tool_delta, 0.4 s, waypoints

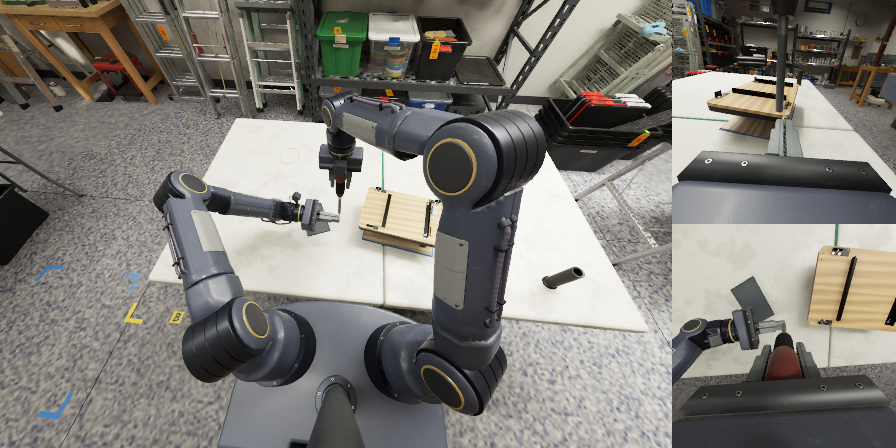R 13 502 451, 0 100 0, 99 0 -10, 35. L 3 681 443, 99 10 -10, -10 0 -99, 2. Base. Camera 799, 0 85 52, 100 0 0

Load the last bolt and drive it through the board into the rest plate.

R500500499500500500466 L504491498500500500498 B500500500
